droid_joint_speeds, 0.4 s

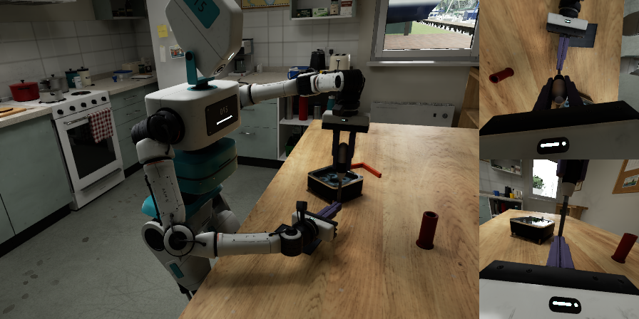R joints 26 21 -36 79 -62 47 -88, 528 40 80, 26 97 -4, 97 -26 0, 1. L joints 101 11 -85 66 97 -101 -31, 532 50 225, -1 0 -100, -100 -5 1, 29. Torso joints 302. Base. Camera 707 -909 650, -45 80 -39, 88 47 -5

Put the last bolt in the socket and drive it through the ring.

[0.00, 0.00, 0.00, 0.00, 0.00, 0.00, -0.01, 0.91, 0.00, 0.00, 0.00, 0.00, 0.00, 0.00, 0.00, 1.00, 0.000, 0.000, 0.000, 0.000]
